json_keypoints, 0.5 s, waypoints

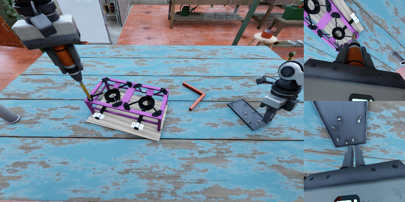R 379 -465 42, -25 -12 -96, 44 -90 0, 7. L 426 235 254, 0 0 -100, -36 93 0, 34. Base. Head 0 50. Camera 117 0 467, 64 0 -77, 0 -100 0
{"right": {"points": [409.1, -450.4, 157.0, 373.2, -452.6, 41.7, 385.1, -477.0, 41.7]}, "left": {"points": [425.8, 235.0, 374.5, 416.4, 260.0, 254.4, 436.0, 209.4, 254.6]}, "base": [0.0, 0.0, 0.000], "head": [-0.001, 0.871]}

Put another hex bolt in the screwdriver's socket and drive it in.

{"right": {"points": [409.0, -450.6, 157.0, 372.8, -452.0, 41.7, 385.3, -477.7, 41.7]}, "left": {"points": [426.1, 234.9, 371.0, 418.2, 255.0, 251.0, 434.1, 213.7, 251.1]}, "base": [-0.1, 0.0, 0.000]}
